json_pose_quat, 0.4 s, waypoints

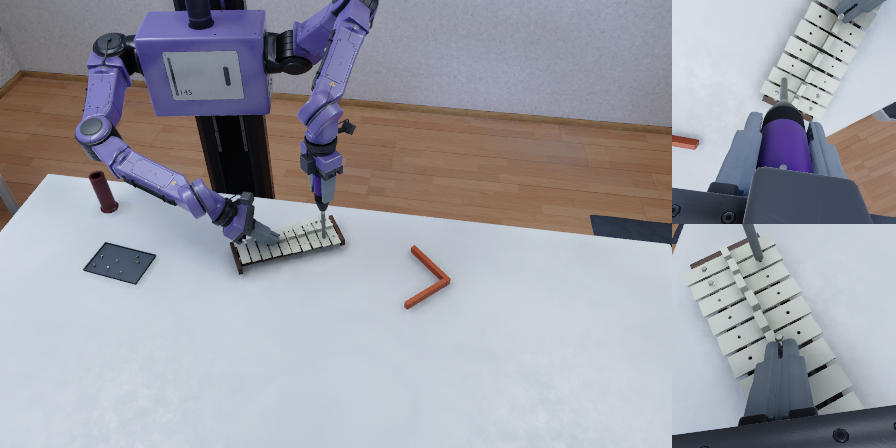R 549 192 48, 1 75 -66, 100 0 0, 2. L 535 318 191, 1 -1 -100, -82 -57 -1, 37. Base. Camera 1466 341 1040, -70 1 -72, 2 100 -1
{"right": {"position": [0.549, 0.192, 0.048], "rotation": [0.288, -0.646, -0.644, -0.292], "gripper": 0.002}, "left": {"position": [0.535, 0.318, 0.191], "rotation": [0.002, 0.887, -0.462, 0.009], "gripper": 0.037}, "base": [0.000, 0.000, 0.000]}

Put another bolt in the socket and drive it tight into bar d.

{"right": {"position": [0.550, 0.192, 0.044], "rotation": [0.287, -0.647, -0.645, -0.289], "gripper": 0.000}, "left": {"position": [0.535, 0.319, 0.182], "rotation": [0.003, 0.887, -0.462, 0.006], "gripper": 0.027}}
